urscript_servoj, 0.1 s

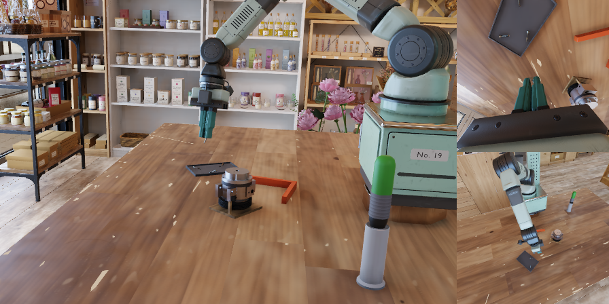R joints 35 53 27 94 -11 37 -84, 514 -131 130, 6 24 -97, -97 26 0, 6. Camera 312 1167 430, 10 -96 -26, -99 -11 3
servoj([0.6191, 0.9291, 0.4677, 1.6456, -0.1983, 0.6470, -1.4725])
rq_move(238)

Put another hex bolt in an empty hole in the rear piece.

servoj([0.3206, 0.7896, 0.2610, 1.6982, -0.2734, 0.6925, -1.1514])
rq_move(241)
